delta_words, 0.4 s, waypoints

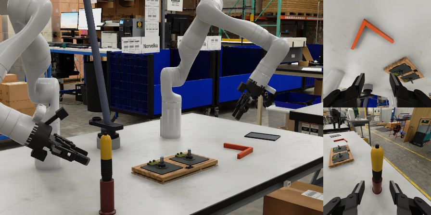R -216 345 1155, 84 49 22, 26 0 -97, 55. L 310 344 1759, -50 87 0, -1 0 -100, 55. Camera 1275, 0 18 98, 100 -1 0

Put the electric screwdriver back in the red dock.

R left 12 up 8 near 4 tipaway 0 L right 0
